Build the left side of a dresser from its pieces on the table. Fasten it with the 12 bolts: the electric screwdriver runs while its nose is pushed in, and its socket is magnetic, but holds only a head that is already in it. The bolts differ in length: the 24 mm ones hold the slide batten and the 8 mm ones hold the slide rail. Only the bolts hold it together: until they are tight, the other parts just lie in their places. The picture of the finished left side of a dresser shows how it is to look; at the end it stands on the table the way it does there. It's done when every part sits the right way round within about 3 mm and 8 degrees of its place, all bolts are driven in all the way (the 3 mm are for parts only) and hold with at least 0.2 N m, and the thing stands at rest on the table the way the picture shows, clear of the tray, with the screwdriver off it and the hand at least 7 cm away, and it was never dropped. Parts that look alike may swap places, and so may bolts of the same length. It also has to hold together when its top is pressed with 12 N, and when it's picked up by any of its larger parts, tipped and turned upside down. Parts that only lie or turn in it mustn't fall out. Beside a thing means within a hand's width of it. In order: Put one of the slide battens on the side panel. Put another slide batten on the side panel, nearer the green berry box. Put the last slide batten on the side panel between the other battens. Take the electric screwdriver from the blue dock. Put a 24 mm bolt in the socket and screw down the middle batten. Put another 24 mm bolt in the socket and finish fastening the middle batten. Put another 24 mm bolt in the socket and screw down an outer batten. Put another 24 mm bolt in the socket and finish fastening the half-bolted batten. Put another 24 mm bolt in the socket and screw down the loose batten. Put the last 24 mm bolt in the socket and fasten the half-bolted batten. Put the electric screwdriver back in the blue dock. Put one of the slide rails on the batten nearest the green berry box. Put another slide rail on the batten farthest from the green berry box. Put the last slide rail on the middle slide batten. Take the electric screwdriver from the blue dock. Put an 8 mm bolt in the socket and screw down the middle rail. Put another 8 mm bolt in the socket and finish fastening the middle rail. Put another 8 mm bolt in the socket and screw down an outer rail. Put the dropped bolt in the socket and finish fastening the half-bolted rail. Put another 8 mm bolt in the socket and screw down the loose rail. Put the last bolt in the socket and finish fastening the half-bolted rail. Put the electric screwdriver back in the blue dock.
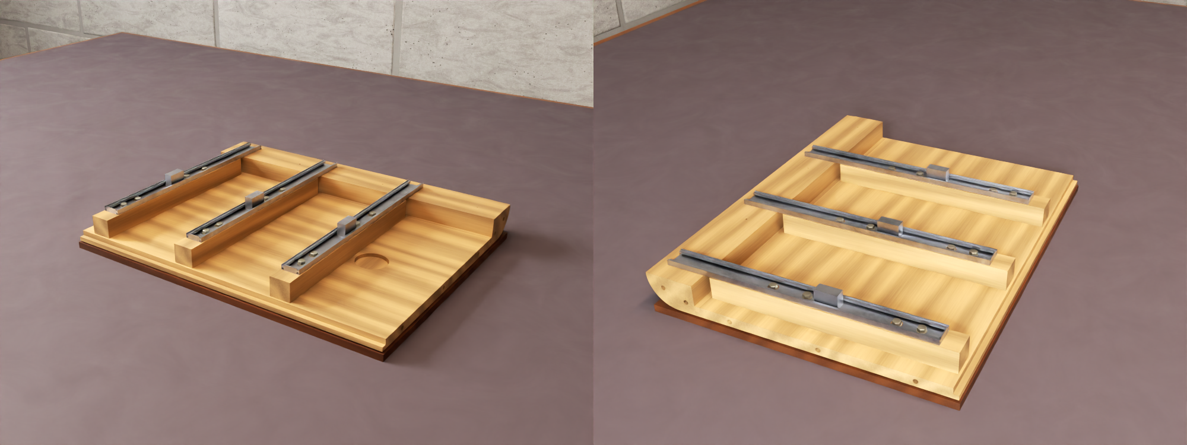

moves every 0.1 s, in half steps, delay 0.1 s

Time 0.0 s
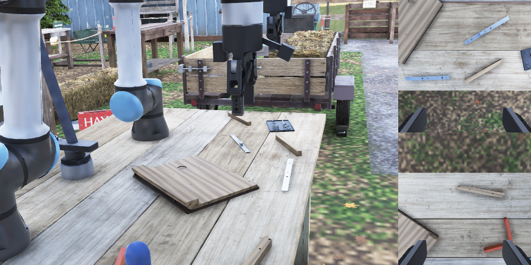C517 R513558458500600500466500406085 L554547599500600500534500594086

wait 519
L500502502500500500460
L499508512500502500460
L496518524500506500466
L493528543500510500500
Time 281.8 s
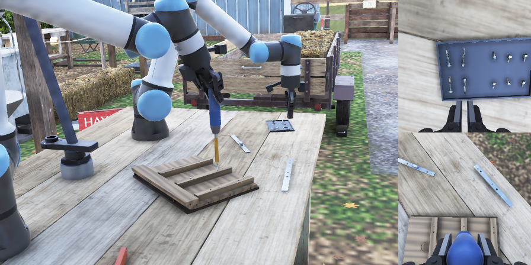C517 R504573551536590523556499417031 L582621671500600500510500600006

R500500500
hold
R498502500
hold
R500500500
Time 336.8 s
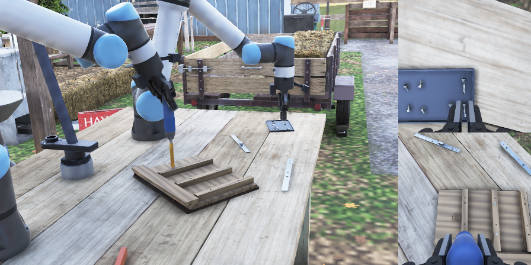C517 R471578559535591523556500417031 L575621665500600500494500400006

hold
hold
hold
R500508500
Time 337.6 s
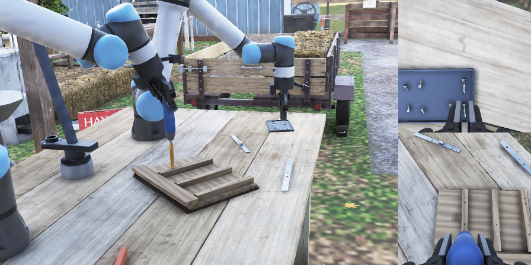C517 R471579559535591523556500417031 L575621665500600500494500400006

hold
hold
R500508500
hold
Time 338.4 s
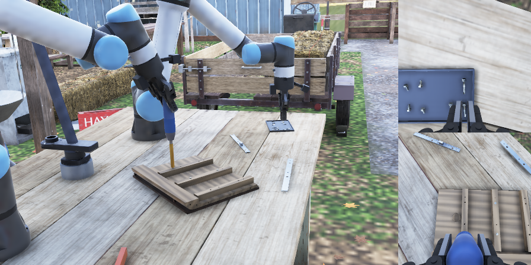C517 R471579559535591523556500417031 L575621665500600500494500400006

hold
hold
hold
R498508498
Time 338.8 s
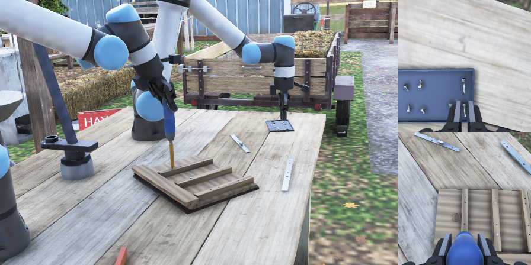C517 R471580559535591523556500417031 L575621665500600500494500400006

hold
hold
hold
R500508500
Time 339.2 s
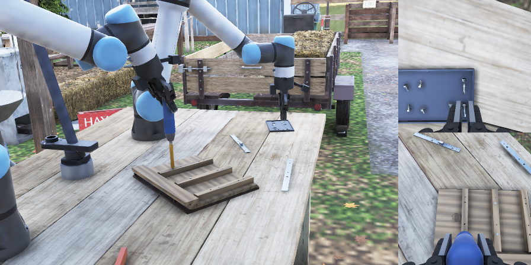C517 R471580559536590524556500417031 L575621665500600500494500400006

hold
hold
hold
R500508500
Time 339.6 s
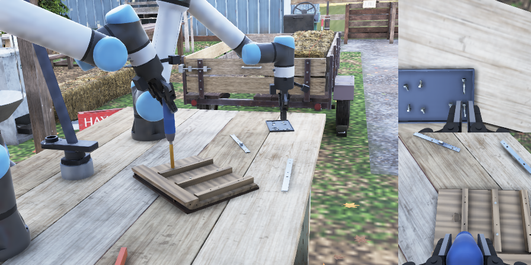C517 R471580559536590524556500417031 L575621665500600500494500400006

hold
hold
hold
hold
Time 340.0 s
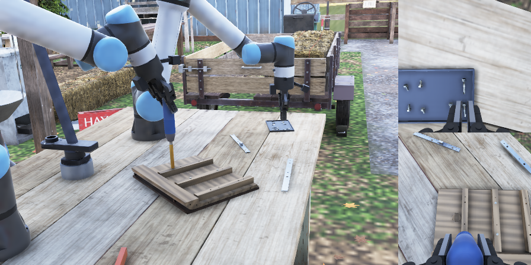C517 R471580559535590524556500417031 L575621665500600500494500400006

R500508500
hold
hold
hold
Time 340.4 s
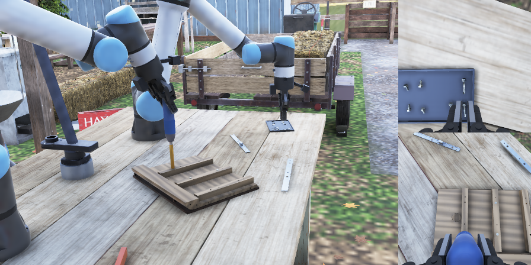C517 R471580559535591523556500417031 L575621665500600500494500400006

hold
R500508500 L500504500
L504512500500498500500
L508520499
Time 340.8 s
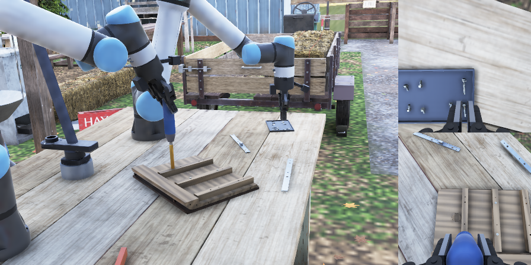C517 R471580559535591523556500417031 L575621665500600500494500400006

L510530499
R500508500 L510534501
L506524500
L502514500
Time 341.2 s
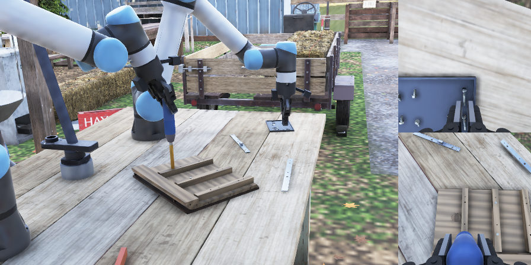C517 R471581559535591523556499417031 L577627665499600500495500400006

L500508500
L500508500
R500508500 L500506500
L500506500
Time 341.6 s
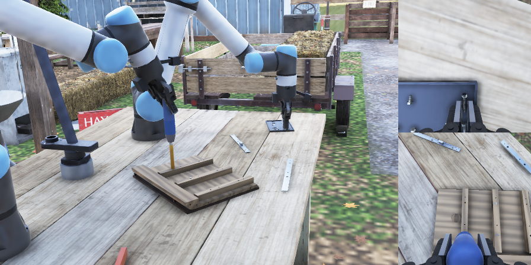C517 R471581559536590524557499418032 L577630665500600500495500400006

L500506502
L502506502
L506504504
L510502505
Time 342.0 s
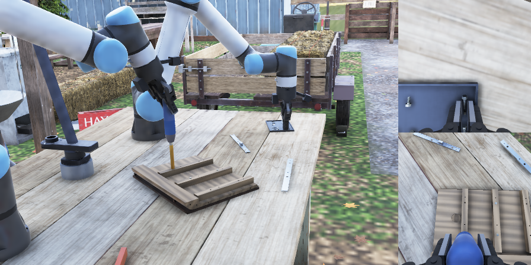C517 R471581559536590524556499417032 L577631666500600500495500400006

L513504507
L512502505
L512502503
L508504499
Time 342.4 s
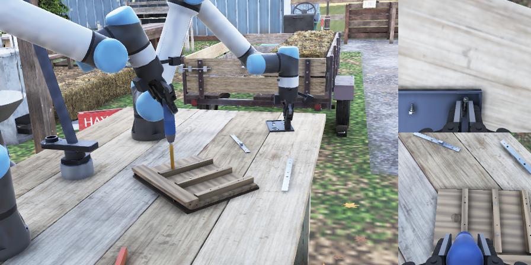C517 R471581559536590524556499417032 L580631667500600500495500400006

L506504500
L504504500
hold
L502504500500500500495
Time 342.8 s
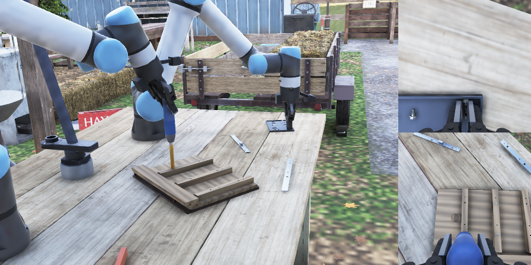C517 R471581559536590524556499417032 L581631667500600500495500400006

hold
hold
hold
hold
